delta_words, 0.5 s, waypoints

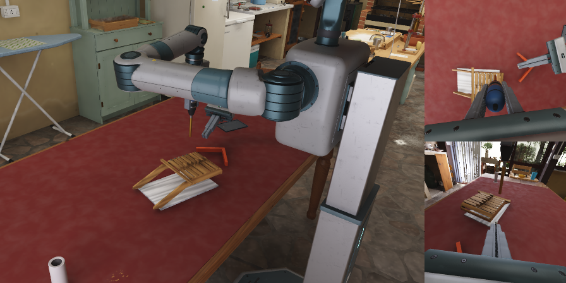R 16 719 1447, -42 45 -79, -88 1 47, 2. L -46 537 1335, -1 100 1, 64 0 77, 36. Camera 1594, 3 46 89, 100 -6 0

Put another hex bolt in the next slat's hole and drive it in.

R left 45 up 13 near 97 tipnear 13 cw 1 tipleft 7 close 2 L left 1 near 1 ccw 12 close 36
